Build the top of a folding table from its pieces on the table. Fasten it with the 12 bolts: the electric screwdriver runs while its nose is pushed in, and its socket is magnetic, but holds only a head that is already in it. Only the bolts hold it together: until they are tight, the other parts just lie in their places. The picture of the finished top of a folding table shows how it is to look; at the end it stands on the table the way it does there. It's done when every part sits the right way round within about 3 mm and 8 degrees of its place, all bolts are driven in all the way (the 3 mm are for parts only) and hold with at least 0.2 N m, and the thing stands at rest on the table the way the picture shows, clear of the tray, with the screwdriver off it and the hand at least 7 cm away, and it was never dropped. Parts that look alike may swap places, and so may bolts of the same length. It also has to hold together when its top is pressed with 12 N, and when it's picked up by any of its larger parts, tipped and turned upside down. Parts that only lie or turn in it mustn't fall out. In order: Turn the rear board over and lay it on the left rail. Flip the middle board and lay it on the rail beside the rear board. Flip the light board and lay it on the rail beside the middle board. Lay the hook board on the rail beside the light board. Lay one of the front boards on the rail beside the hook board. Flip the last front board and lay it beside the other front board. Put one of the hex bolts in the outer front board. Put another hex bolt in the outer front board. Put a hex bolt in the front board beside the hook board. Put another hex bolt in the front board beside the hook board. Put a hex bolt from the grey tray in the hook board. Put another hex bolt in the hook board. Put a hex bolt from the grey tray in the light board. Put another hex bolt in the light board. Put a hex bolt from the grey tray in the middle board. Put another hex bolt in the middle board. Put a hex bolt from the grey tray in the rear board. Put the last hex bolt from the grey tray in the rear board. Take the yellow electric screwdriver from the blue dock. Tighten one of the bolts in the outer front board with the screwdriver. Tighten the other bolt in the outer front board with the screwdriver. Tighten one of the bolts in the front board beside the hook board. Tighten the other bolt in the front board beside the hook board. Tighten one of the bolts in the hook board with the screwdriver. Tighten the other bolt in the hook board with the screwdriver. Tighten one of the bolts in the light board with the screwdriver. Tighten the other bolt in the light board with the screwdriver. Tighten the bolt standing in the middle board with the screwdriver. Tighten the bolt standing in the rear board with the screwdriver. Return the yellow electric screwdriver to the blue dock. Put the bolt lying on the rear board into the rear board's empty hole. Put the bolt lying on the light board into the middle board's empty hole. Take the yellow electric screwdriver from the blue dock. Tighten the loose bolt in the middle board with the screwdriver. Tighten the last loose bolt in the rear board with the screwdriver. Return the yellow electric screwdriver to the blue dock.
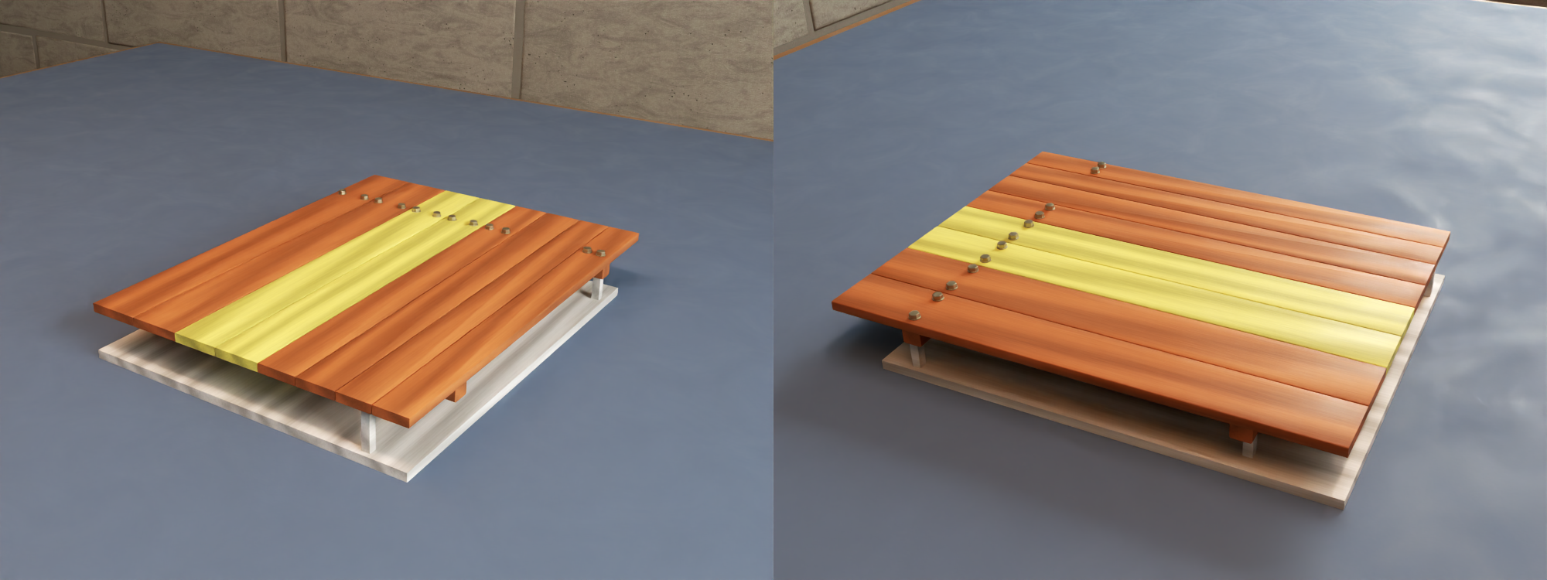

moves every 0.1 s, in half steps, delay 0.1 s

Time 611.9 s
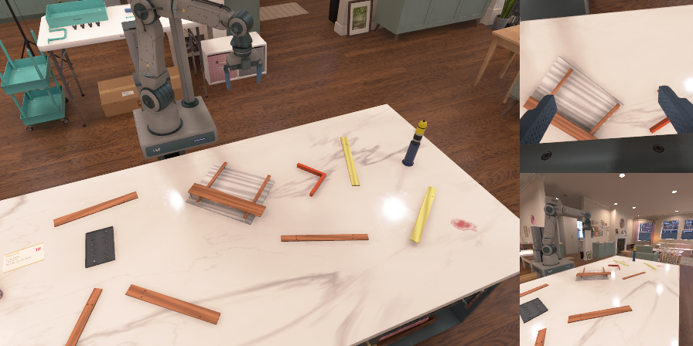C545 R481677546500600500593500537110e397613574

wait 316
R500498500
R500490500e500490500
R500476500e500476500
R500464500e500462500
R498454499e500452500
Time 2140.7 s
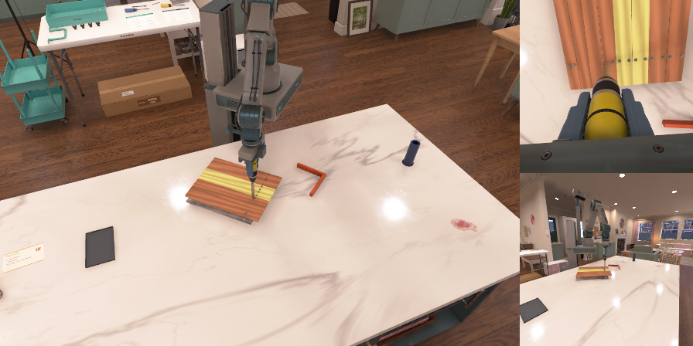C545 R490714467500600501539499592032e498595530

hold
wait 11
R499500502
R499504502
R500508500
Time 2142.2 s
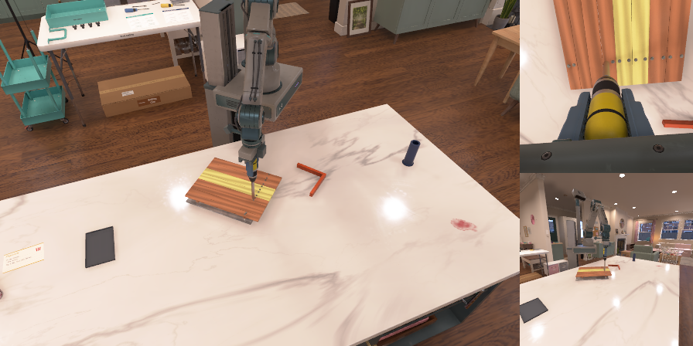C545 R489714467500600501539499592032e498595530

R500508500
R500508500
R499510502
hold
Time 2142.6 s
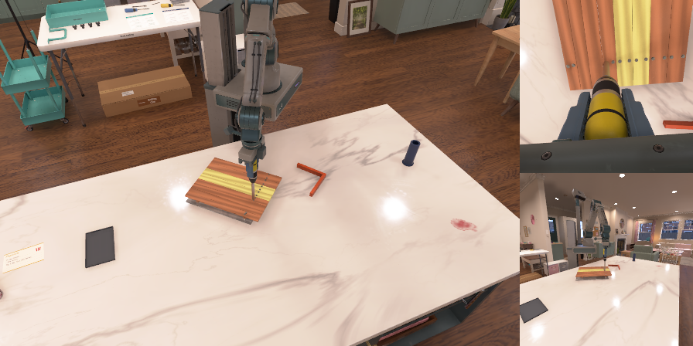C545 R490715467500600501539499592032e498595529

hold
R500508500
hold
R499508502
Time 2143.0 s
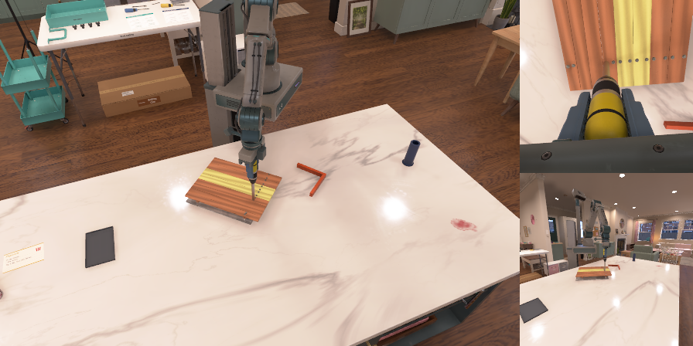C545 R490716467500600500539500592032e498596529

hold
R499508502
hold
R499508502
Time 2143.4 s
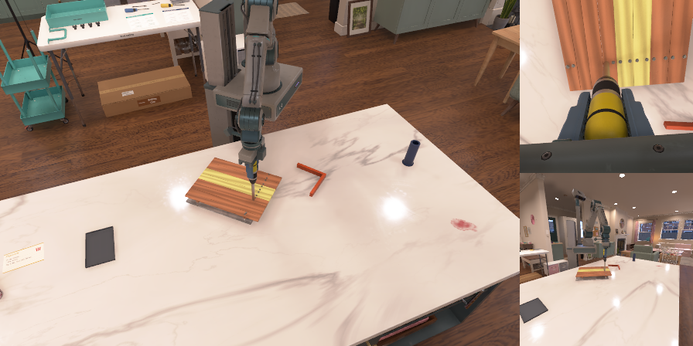C545 R490716467500600500539500592032e498596529

R499508502
R501510503
hold
hold
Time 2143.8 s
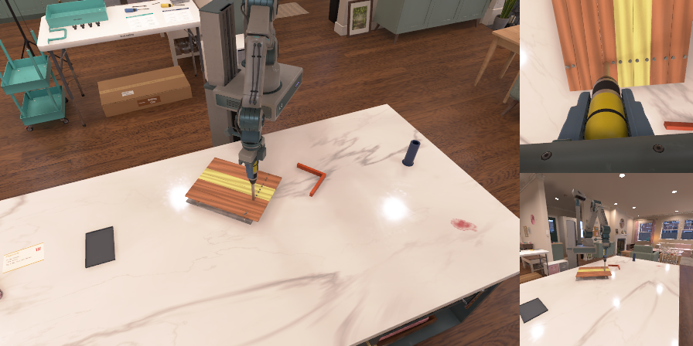C545 R490716467500600500539500592032e498596529

R499508502
hold
hold
R499510502
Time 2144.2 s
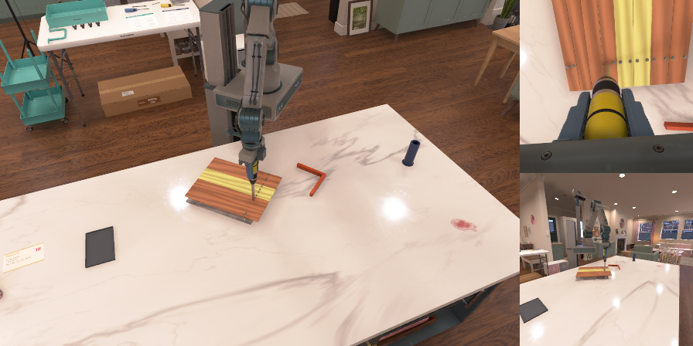C545 R490716467500600500539500592032e498596528

hold
hold
hold
hold
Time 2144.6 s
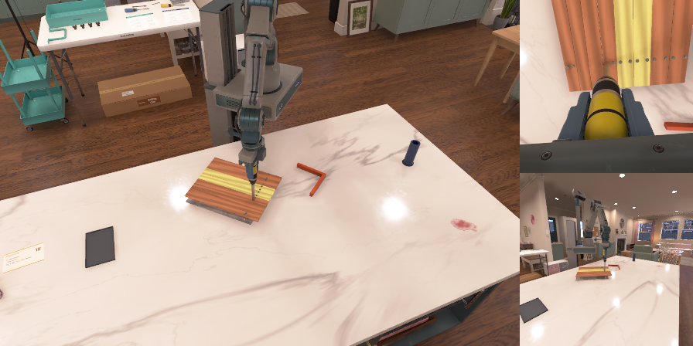C545 R490717467500600500539500592032e498596528

hold
R499510502
hold
hold
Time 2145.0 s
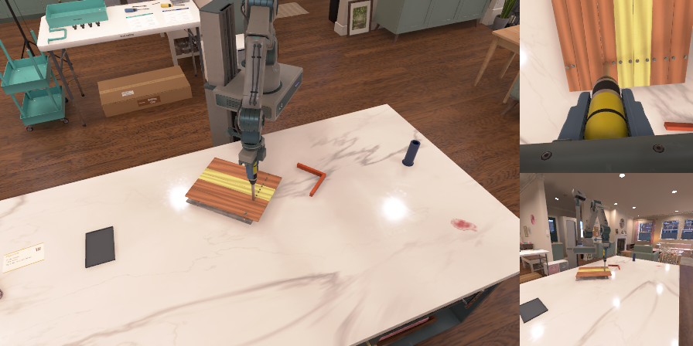C545 R490717467500600500539500592032e498596528

hold
hold
R501510503
hold
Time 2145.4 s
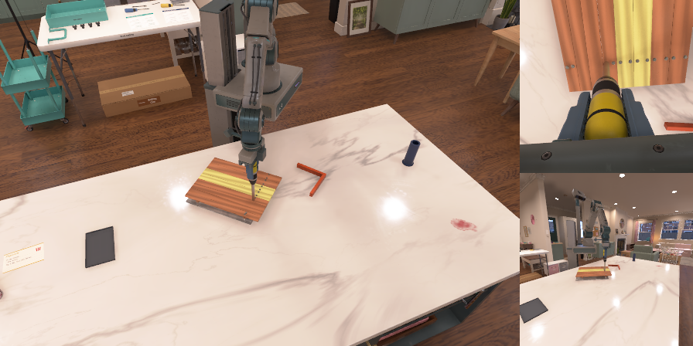C545 R490717467500600500539499592032e498596528

hold
hold
hold
R499510502
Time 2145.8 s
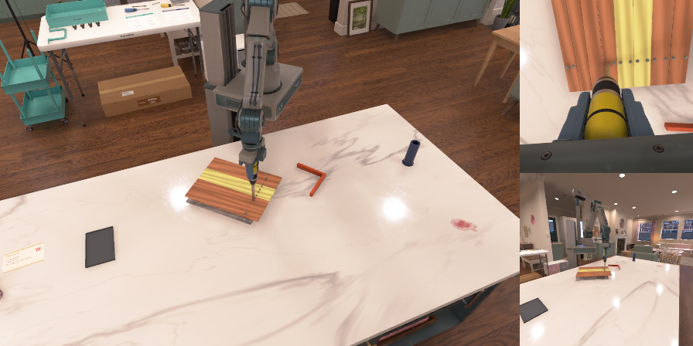C545 R490717467500600500539500592032e498597528

hold
hold
hold
hold
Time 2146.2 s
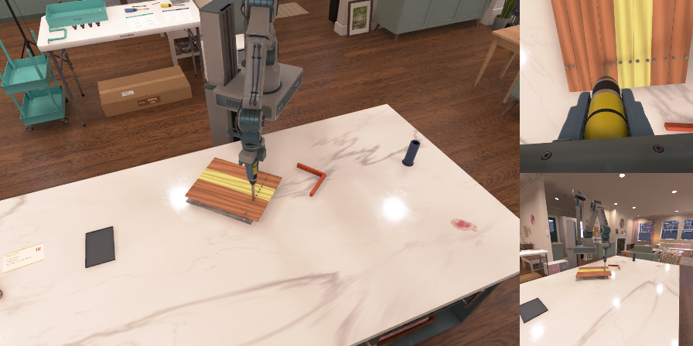C545 R490717467500600500539500592032e498597528

hold
hold
R499510502
hold
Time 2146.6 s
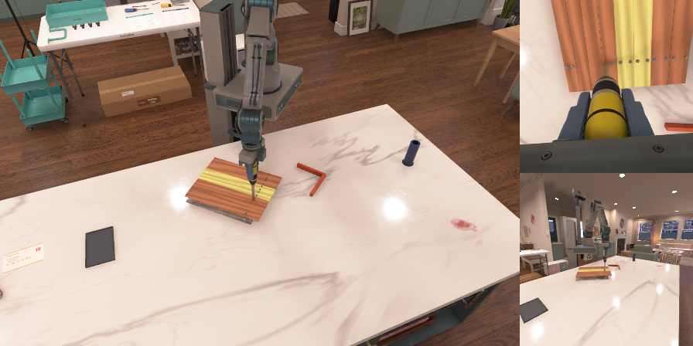C545 R490717467500600500539500592032e498597528

hold
hold
hold
hold
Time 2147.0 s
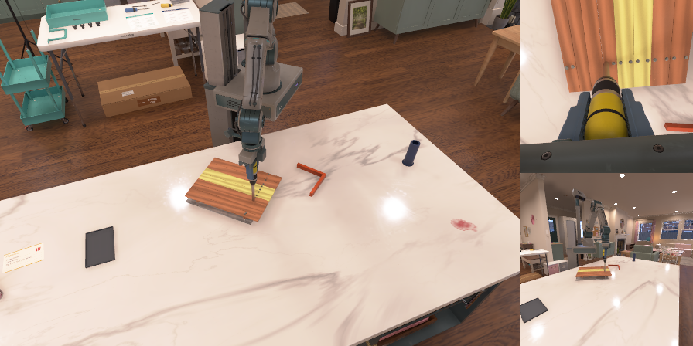C545 R490718467500600500539500592032e498597528

R499510502
hold
hold
hold
